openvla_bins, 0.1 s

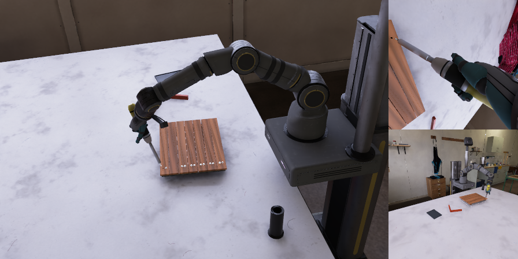R -169 -11 1522, 29 11 95, -86 47 21, 0, tips 54 81 66, 17 30 70, 5 24 57. Base. Camera 1802, -6 -80 -59

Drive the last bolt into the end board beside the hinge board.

128 128 129 128 128 128 0 128 128 128 128 128 128 128 128 128 128 128 128
